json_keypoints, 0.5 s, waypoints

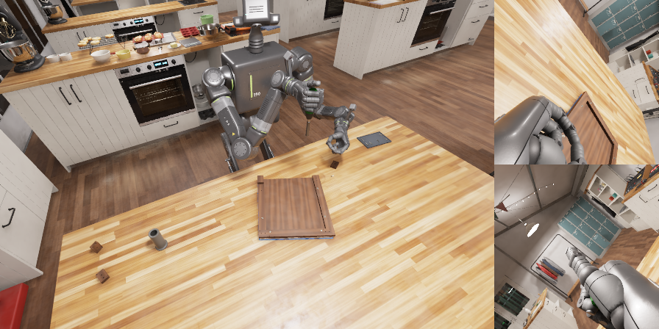R 476 39 471, 74 67 4, 66 -75 5, 0, tips 66 95 80, 22 40 71, 5 38 70, -11 36 68, -28 41 73. L 421 135 161, 13 -99 -9, -90 -15 40, 0, tips 19 -41 106, 19 -52 105, 7 -45 63, -10 -43 56, -22 -42 51. Base. Camera 1011 -471 850, -68 25 -69, 41 91 -7
{"right": {"points": [387.2, -41.4, 466.0, 469.8, 46.1, 470.3, 483.1, 31.2, 471.3], "thumb": [65.7, 95.2, 79.9], "index": [21.8, 39.6, 71.0], "middle": [5.3, 38.2, 70.4], "ring": [-11.3, 35.5, 68.5], "little": [-28.1, 40.9, 73.0]}, "left": {"points": [405.7, 253.5, 172.7, 412.0, 133.4, 165.4, 430.0, 136.5, 157.4], "thumb": [18.9, -40.8, 105.6], "index": [19.5, -51.8, 105.4], "middle": [6.6, -44.8, 62.6], "ring": [-9.8, -43.3, 55.7], "little": [-21.7, -41.6, 51.2]}, "base": [0.0, 0.0, 0.000]}

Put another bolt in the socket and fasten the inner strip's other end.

{"right": {"points": [386.8, -40.3, 467.0, 469.4, 47.3, 470.7, 482.7, 32.4, 471.7], "thumb": [63.9, 95.9, 79.4], "index": [22.2, 41.3, 67.2], "middle": [5.4, 40.3, 66.0], "ring": [-11.9, 36.8, 64.7], "little": [-28.2, 41.6, 72.0]}, "left": {"points": [402.4, 267.4, 174.1, 410.5, 147.8, 163.5, 428.2, 151.4, 154.9], "thumb": [18.9, -46.5, 102.7], "index": [20.0, -46.8, 104.3], "middle": [6.6, -44.9, 62.6], "ring": [-9.9, -43.5, 55.5], "little": [-20.8, -40.7, 51.9]}, "base": [0.0, -0.1, 0.000]}
